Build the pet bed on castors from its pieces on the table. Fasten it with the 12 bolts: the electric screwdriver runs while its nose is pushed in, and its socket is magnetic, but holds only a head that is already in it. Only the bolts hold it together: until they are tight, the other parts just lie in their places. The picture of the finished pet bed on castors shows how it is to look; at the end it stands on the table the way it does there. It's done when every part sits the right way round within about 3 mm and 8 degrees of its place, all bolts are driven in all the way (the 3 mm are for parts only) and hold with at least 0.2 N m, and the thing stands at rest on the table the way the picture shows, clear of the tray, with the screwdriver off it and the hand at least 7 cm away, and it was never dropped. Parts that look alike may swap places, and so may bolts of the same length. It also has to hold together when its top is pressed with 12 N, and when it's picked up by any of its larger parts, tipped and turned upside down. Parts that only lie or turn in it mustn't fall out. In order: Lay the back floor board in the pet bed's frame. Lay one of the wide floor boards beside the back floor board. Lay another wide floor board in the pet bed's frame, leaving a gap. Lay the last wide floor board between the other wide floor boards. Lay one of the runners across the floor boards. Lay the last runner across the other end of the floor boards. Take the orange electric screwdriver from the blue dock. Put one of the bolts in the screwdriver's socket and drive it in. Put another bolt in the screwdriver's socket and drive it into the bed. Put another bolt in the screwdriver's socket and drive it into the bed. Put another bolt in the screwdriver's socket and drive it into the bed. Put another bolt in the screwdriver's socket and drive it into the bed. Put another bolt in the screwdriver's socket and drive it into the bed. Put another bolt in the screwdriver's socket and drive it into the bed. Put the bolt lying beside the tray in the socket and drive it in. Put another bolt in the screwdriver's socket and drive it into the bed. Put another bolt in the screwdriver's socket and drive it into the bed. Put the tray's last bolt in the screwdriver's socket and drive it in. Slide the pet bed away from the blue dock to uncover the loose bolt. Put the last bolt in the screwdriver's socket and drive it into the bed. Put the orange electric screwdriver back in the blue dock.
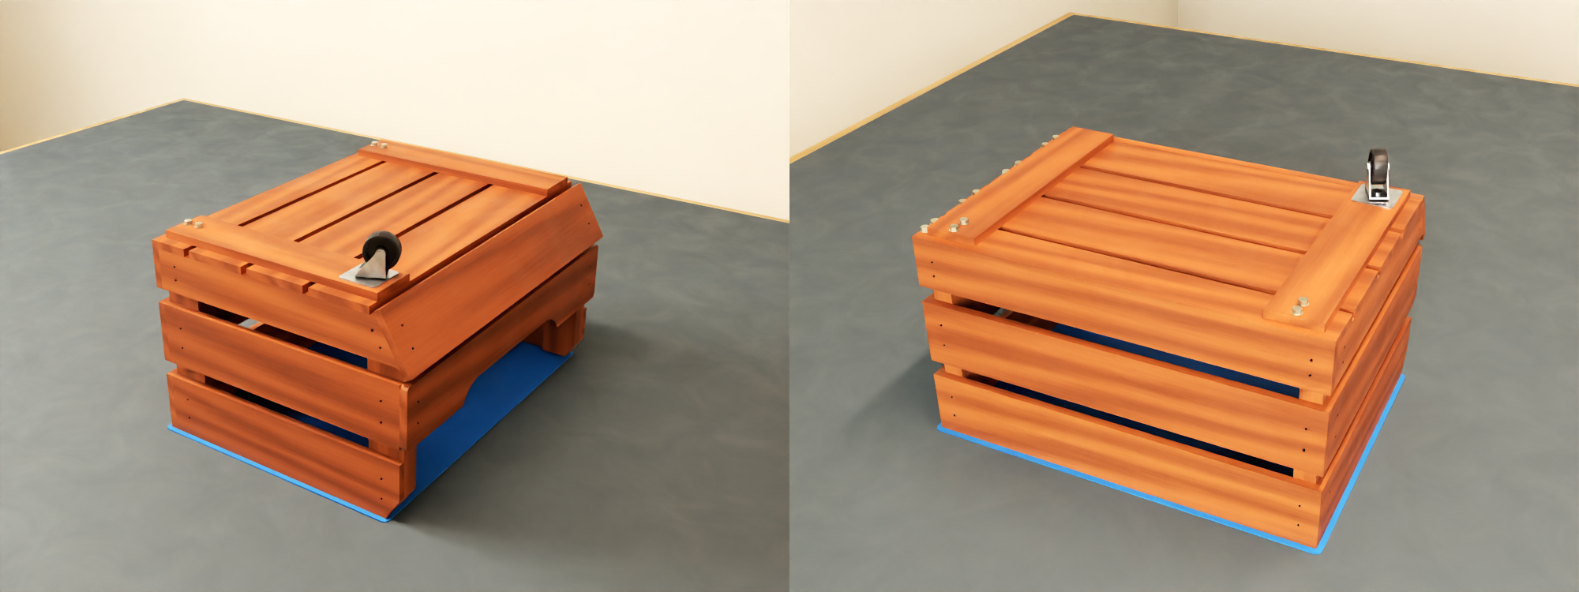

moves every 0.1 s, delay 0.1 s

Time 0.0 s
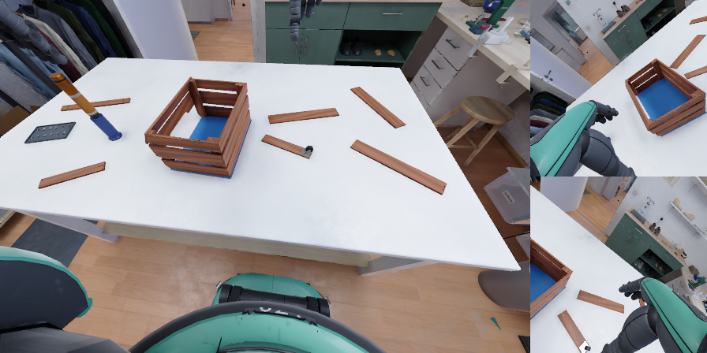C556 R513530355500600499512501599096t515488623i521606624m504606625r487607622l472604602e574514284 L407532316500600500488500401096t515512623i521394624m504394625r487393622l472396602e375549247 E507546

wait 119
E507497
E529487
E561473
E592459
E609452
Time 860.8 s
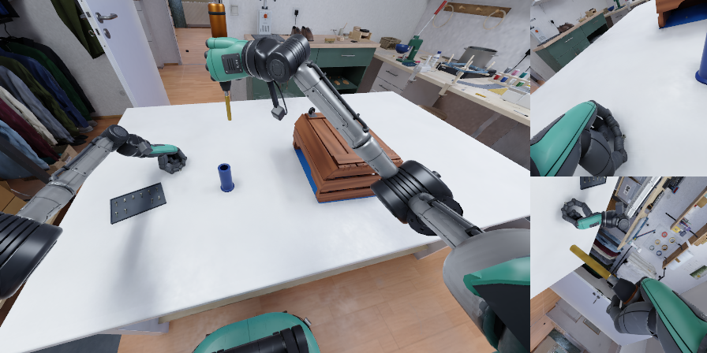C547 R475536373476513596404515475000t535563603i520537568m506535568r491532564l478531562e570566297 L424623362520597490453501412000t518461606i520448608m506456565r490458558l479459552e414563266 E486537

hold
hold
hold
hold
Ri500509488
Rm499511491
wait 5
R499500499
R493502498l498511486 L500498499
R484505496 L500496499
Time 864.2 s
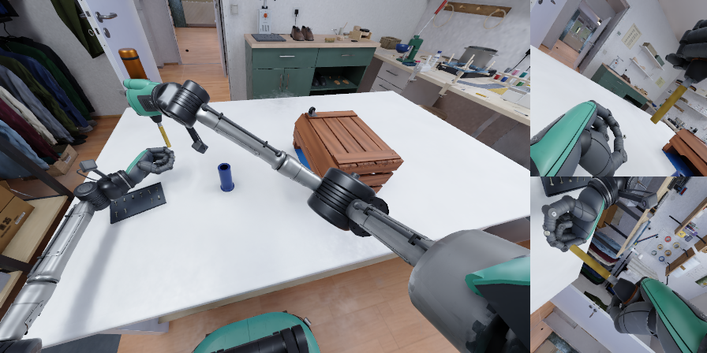C547 R431553363477513596404515475000t535563603i520537568m506536568r491532564l478531562e538569295 L433598351594509533532512406000t518461606i520449608m506456565r490458558l479459552e412594230 E486537

L507491492500489478500
L506490493500490480500
Ri500508487r498511489 L505488494501493485500
L503486496501496491500
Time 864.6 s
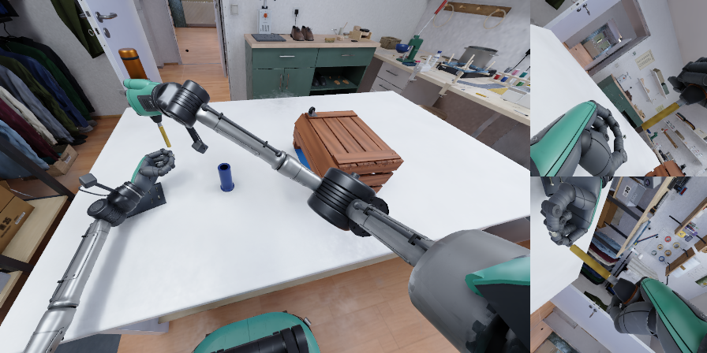C547 R431553363477513596404515475000t535563603i520537568m506536568r491532564l478531562e538569295 L435593349587484546546501411000t518461606i520449608m506456565r490458558l479459552e420600223 E486537

L501487499
L501490500
Rm499510491 L501493500
hold
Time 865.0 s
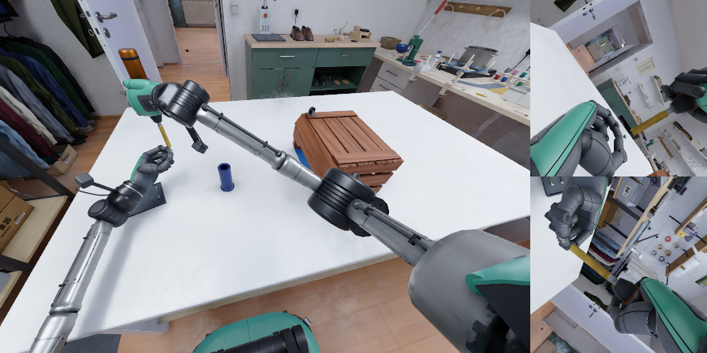C547 R431553363477513596404515475000t535563603i520537568m506536568r491532564l478531562e538569295 L435589349586481547548500412000t518461606i520449608m506456565r490458558l479459552e419600222 E486537

L500498499
Rl499511486
L500499500
hold
hold
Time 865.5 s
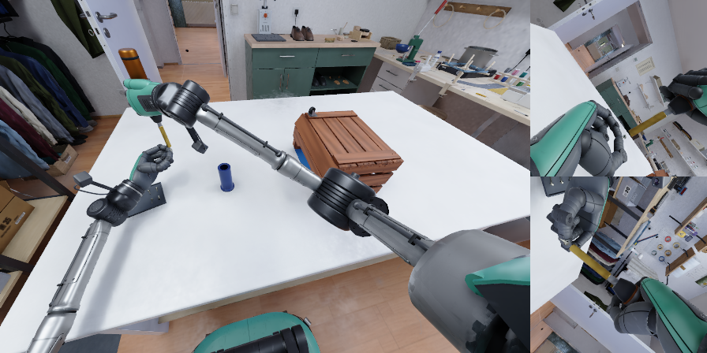C547 R431553363477513596404515475000t535563603i520537568m505536568r491532564l478531562e538569295 L435588349586481547548500412000t518461606i520449608m506456565r490458558l479459552e419600222 E486537

hold
hold
hold
hold
Rr499511488
hold
hold
hold
Ri501508487
hold
hold
hold
hold
Rm500510491
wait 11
Rr498511489
hold
Ri500508487
hold
hold
hold
hold
hold
Rm500510490
hold
Rr499511489
hold
hold
hold
hold
hold
Rm499511491
hold
hold
Ri501508487
hold
hold
hold
hold
hold
hold
hold
hold
hold
hold
Rr499511488
Rm500510491
hold
hold
hold
Lt501496499
Ri500508487
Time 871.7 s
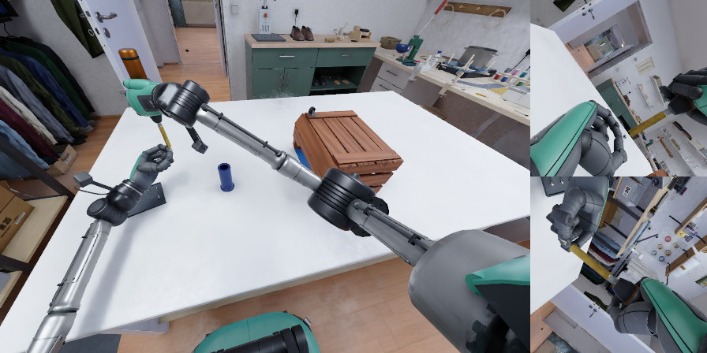C547 R431553363477513596404515475000t535563603i520537568m506536568r491532564l478531561e538569295 L435588349586481547548500412000t518461606i520449608m506456565r490458558l479459552e419600222 E486537

L500499499t501496498i500504497
Rr498511489 L500498499500500498500t501495498i501505497m500499499r500499499l500500499
L500497499499500496500t501495497m500499498l500499499
L501496499499500496500i501505497
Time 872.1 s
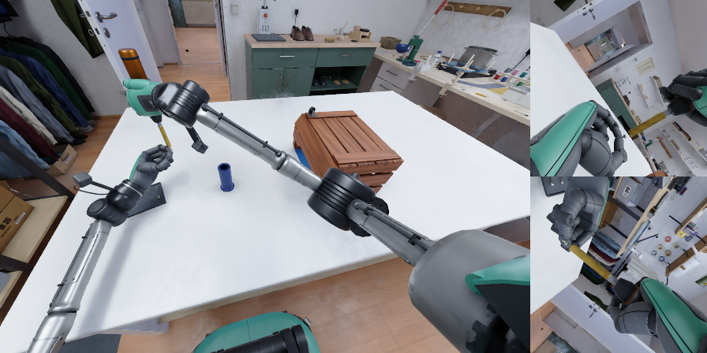C547 R431553363477513596404515475000t535563603i520537568m506536568r491532564l478531561e538569295 L435588348586479547548498412000t518461606i520449608m506455564r490458557l478459552e419600222 E486537

L501496500500500497500r500499499
L501496500501500497500
hold
L500497500500500499500
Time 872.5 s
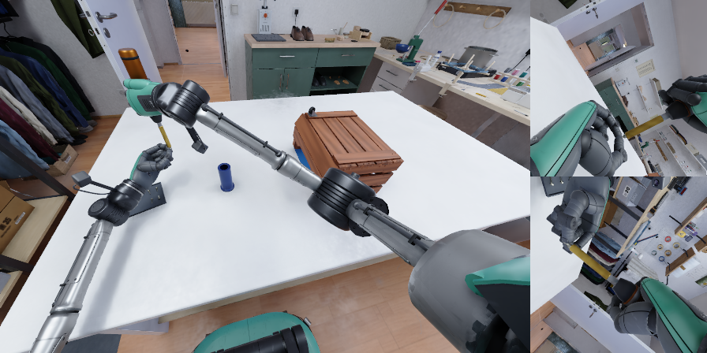C547 R431553363477513596404515475000t535563603i520537568m506536568r491532564l478531561e538569295 L435586348585475547547496412000t518461606i519449608m506455563r490457556l478458551e420601222 E486537

L500497500
hold
L500498499
L500498498
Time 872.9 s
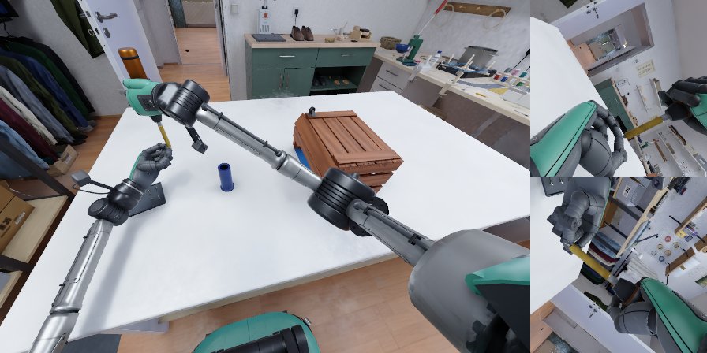C547 R431553363477513596404515475000t535563603i520537568m506536568r491532564l478531561e538569295 L435586349585475547547496412000t518461606i519449608m506455563r490457556l478458551e420601222 E486537

L500497498
L501497499
hold
L501499501
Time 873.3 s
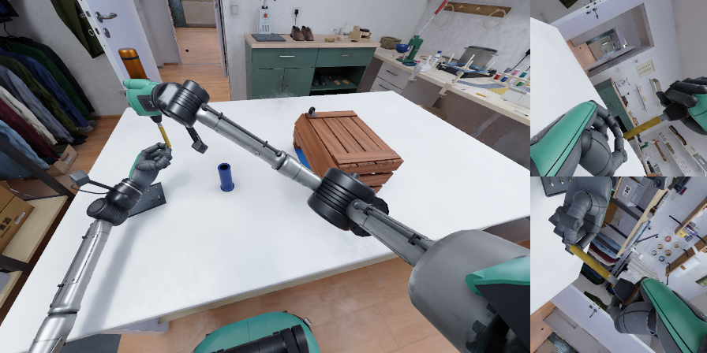C547 R431553363477513596404515475000t535563603i520537568m506536568r491532564l478531561e538569295 L435585348585475547547496412000t518461606i519449608m506455563r490457556l478458551e420601221 E486537

L501498501
Ri501508487 L500498501
L499498500
L499498499
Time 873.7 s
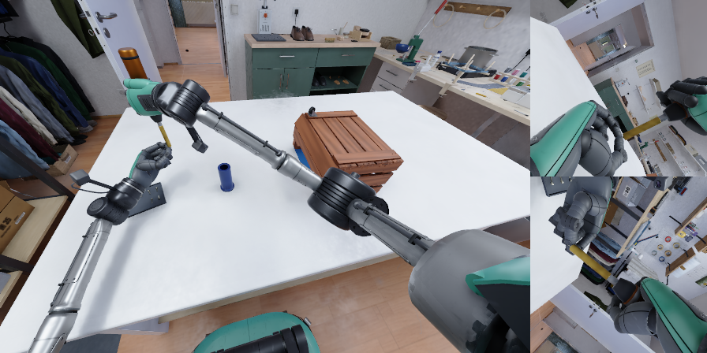C547 R431553363477513596404515475000t535563603i520537568m506536568r491532564l478531561e538569295 L435585349585475547547496412000t518461606i519449608m506455563r490457556l478458551e419601222 E486537

L500498498
hold
hold
Rr499511488
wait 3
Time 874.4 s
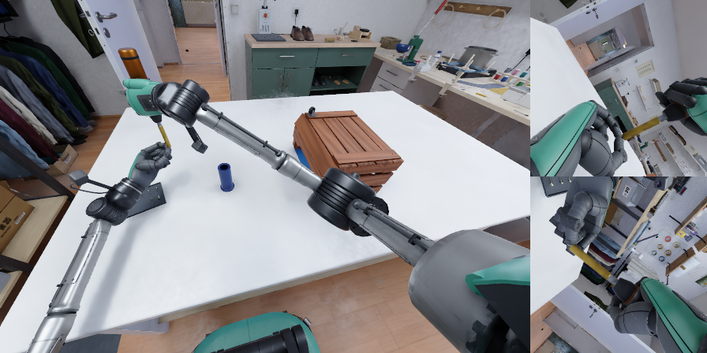C547 R431553363477514596404515475000t535563603i520537568m506536568r491532564l479531561e538569295 L435585348585475547547496412000t518461606i519449608m506455563r490457556l478458551e419601221 E486537

hold
Rl500511485
Lt501492496i501507496
Rr499511489 L501497499t502487492i503512492m500501501r500501501l501501501
L501496499500500501500t503482488i504516488l500501500e493497498
L501495499r500500499
Rl499511486 L500494499499500501500m500499500r500499499l500500499
R500501500 L500494499499500501500m500499499
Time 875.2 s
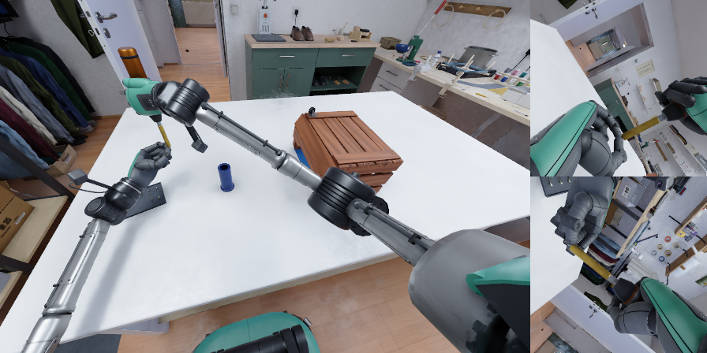C547 R431553363477514596404515475000t535563603i520537568m506536568r491532564l479531561e538569295 L435584348585476547548496412000t517461606i519448608m507456564r490457556l478459551e417600221 E486537

L501494499
L501495500
L501495500l500499500
Rr498511489
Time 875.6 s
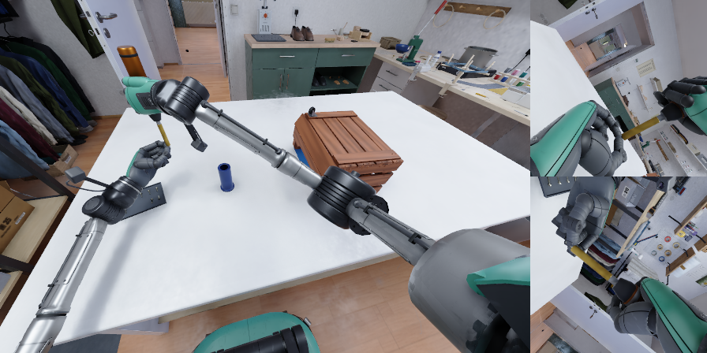C547 R431552363477514596405515474000t535563603i520537568m506536568r491532564l478531561e538568295 L435583348585477547547496412000t517460606i519448608m507455563r490457556l478459551e416599220 E486537

hold
L501497499
hold
hold
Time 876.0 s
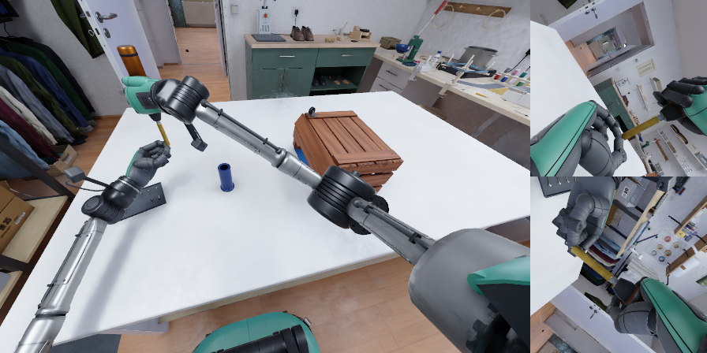C547 R431552363476515596405515474000t535563603i520537568m506536568r491532564l478531561e538568295 L435583348585477547547496412000t517460606i519448608m507455563r490457556l478458551e416599220 E486537

Ri500509488
hold
hold
hold
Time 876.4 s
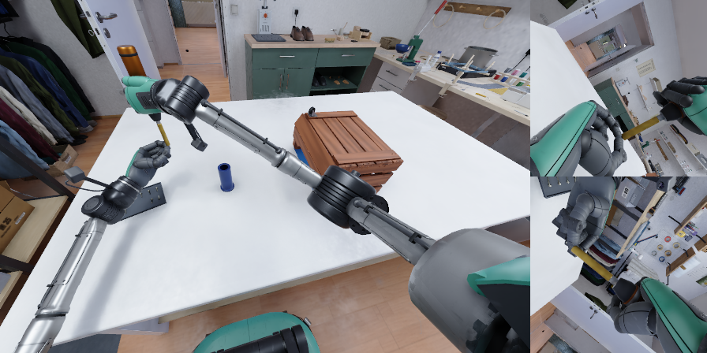C547 R431552363477515596405515474000t535563603i520537568m506536568r491532564l478531561e538568295 L435583348585477547547496412000t517460606i519448608m507455563r490457556l478458551e416599220 E486537

hold
Rr499511489 Lt503482487
hold
L500500500
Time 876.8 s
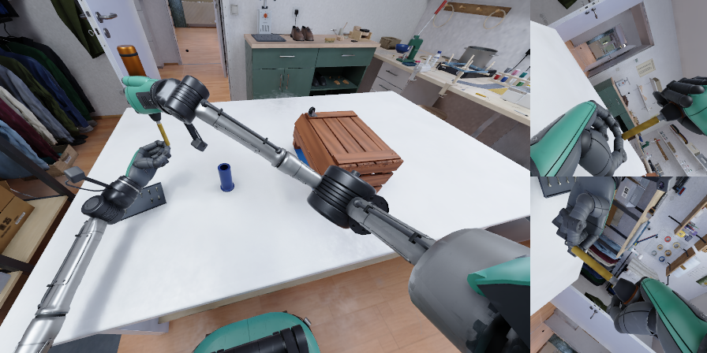C547 R431552363477515596405515474000t535563603i520537568m506536568r491532564l478531561e538568295 L435583348585477547547496412000t517460606i519448608m507455563r490457556l478458551e416599220 E486537

L500503501t503484489i503514490
L500504501501500499500t501493496i501506496
L501504501t500501500i500499500
L501503501
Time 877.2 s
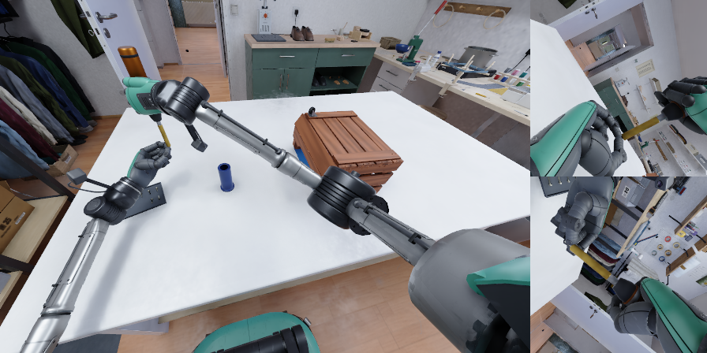C547 R431553363477514596404515475000t535564603i520537568m506536568r491532564l478531561e538569295 L435584348585475547547497412000t517461606i519448608m507455563r490457556l478458551e418600221 E486537

L500503501t500502500i500498500
L500503500t500503500i500497500
L500503500499500502500t500505500i499494500m500500501
Ri501508488 L500505499499500503500t500505500i499494500m500501505r500500503l500500503
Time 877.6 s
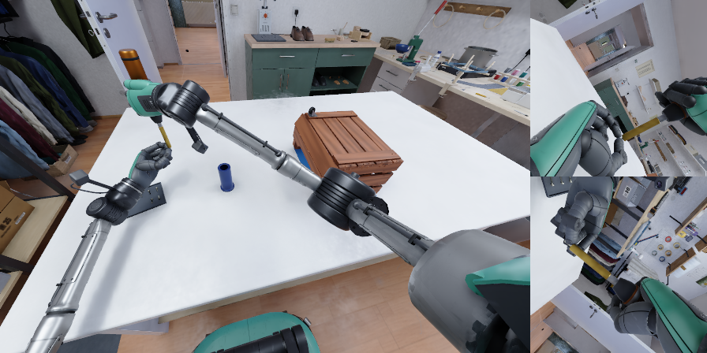C547 R431554363477513596404515475000t535564603i520537568m506536568r491532564l478531561e538569295 L435586348585476547547497412000t517464606i519445608m507455563r490457556l478458551e418600221 E486537

L500506499500500503500t500502500i499496500m500501506r500502506l500501504
L500507499500500503500t500499500m500500506r500501504l501503506
Rm499511491 L500506500501500503500m500500503r500502505l501501503
L500504500501500503500m500500502r500501504
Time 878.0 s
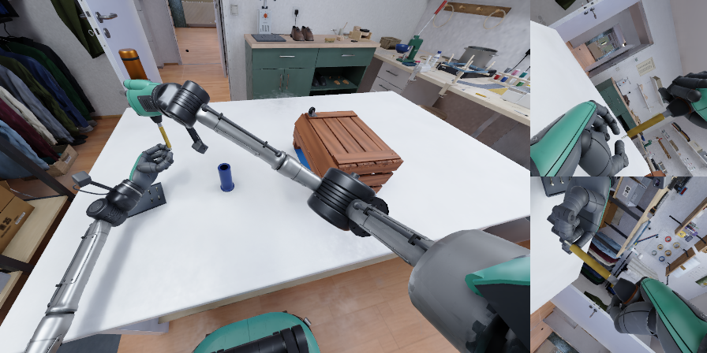C547 R431553363477513596404515475000t535564603i520537568m505536568r491532564l478531561e538569295 L435588348586480547547499412002t517465606i518441608m507456569r490458561l478460556e419600222 E486537

Lm500500502r500502503l500500502
Lr500500502
Rl499511487 Lm500500502r500500502
Lm500500502
Ll501500501
Lm500500502
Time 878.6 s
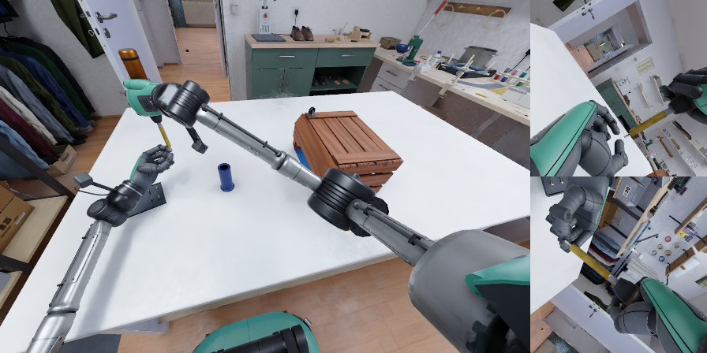C547 R431553363477513596404515475000t535564603i520537568m505536568r491532564l478531562e538569295 L435589348586481547547500412001t517465606i518441608m507456574r490460566l479460559e419600222 E486537

hold
Ll500501501
hold
hold
hold
hold
Rm500510491
hold
hold
Rr498511489l499511486
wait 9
Rr499511489
hold
hold
hold
hold
hold
hold
hold
Rl499510486
hold
hold
hold
hold
hold
hold
hold
Rm500510490
hold
hold
hold
Rl499511485
hold
hold
Rm499511491
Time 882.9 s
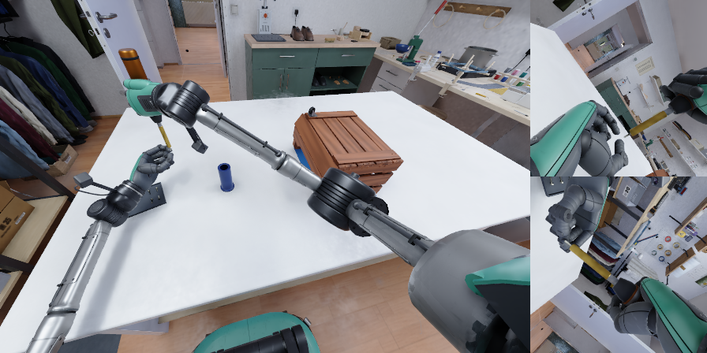C547 R431553363477513596404515475000t535564603i520537568m505536568r491532564l478531561e538569295 L435589348586481547547500412001t517465606i518441608m507456574r490460566l478461560e419600222 E486537

hold
hold
Rl500511486
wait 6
R501497499l499511486 L501500499
R501494499r498511488 L502502499
R506487499 L508499499500503500500
R513480499 L515494498500507500500
R524472499499499500500 L526485496500512500500
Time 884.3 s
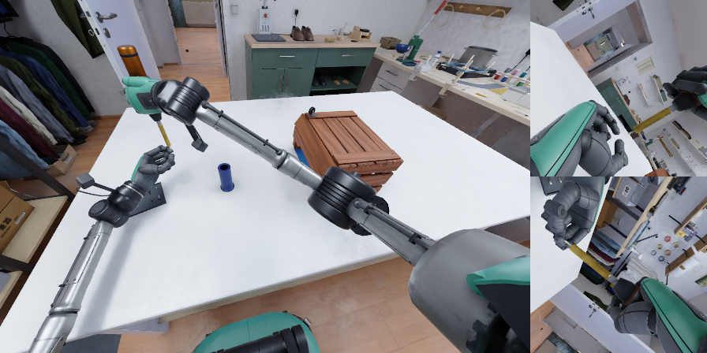C547 R432550363477513596404515475000t535564603i520537568m505536568r491532564l478531561e540568296 L437589348588481544545500411001t517465606i518441608m507456574r490460566l478461560e419600222 E486537

R532467499499498500500 L535478496500516500500
R537464498500498500500m500511491 L540473496501519500500
R538465497 L541473495501519500500
R538464497499498500500r499511489 L541474494500519500500e491489520
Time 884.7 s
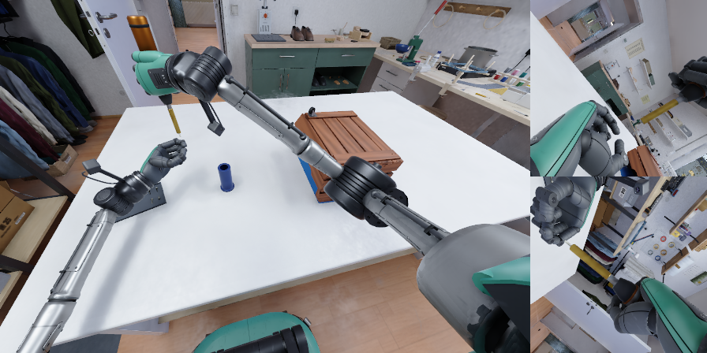C547 R445537362474513596405515473000t535564603i520537568m505536568r491532564l478531561e551564300 L452580346595480522523500403001t517465606i518441608m507456574r490460566l478461560e415597228 E486537

R538464497 L541474493499520501500
R539463497499498500500 L541476490498520503500
R540463498 L541479487496520506500
R540463498499499499500 L541482483495521508500
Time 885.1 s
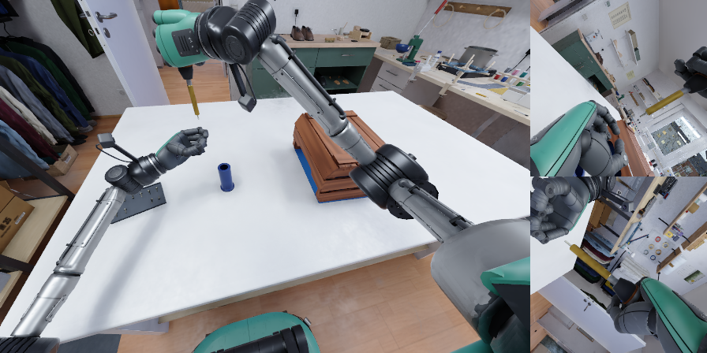C547 R461523361471513595406515470000t535564603i520537568m506536568r491532564l478531561e563558302 L470570341598483495495498400001t517465606i518441608m507456574r490460566l478461560e412591237 E486537

R539464498499499499500 L542483481494521509500
R540468497500498500500 L541487479492521511500
R543474497499498500500 L539490478491520514500
R546482497499498500500 L537495477489518518500
